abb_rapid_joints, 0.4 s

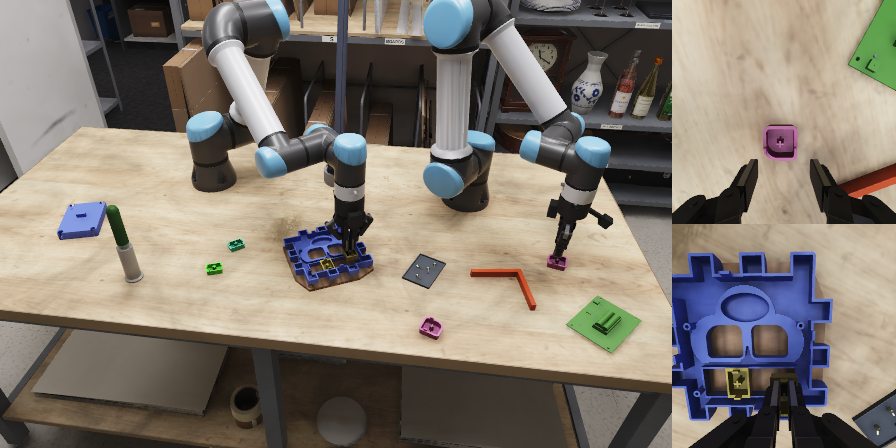R joints 42 26 98 124 91 -164, 427 85 83, 1 0 -100, -44 90 -1, 7. L joints -59 -6 140 134 90 15, 352 637 76, 0 -1 -100, 96 -28 0, 54. Camera 1449 198 917, -79 -11 -60, -14 99 0
T_ROB_R: MoveAbsJ [41.9,26.2,98.2,124.3,90.8,-164.3], vmax, fine, tool0;
T_ROB_R: g_MoveTo 7.3;
T_ROB_L: MoveAbsJ [-58.7,-6.5,139.9,133.6,90.0,15.2], vmax, fine, tool0;
T_ROB_L: g_MoveTo 54.4;

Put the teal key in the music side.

T_ROB_R: MoveAbsJ [41.8,26.9,98.4,125.2,90.8,-164.3], vmax, fine, tool0;
T_ROB_R: g_MoveTo 0.4;
